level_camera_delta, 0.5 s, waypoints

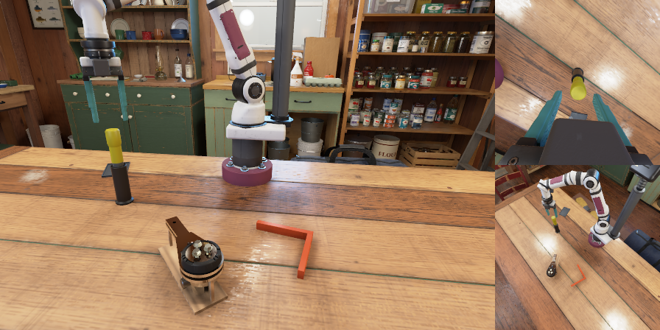R -338 155 683, 0 100 -1, -92 -1 -40, 54. Camera 395, 0 38 93, 100 -1 0

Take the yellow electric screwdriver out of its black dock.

R498512502501500500500
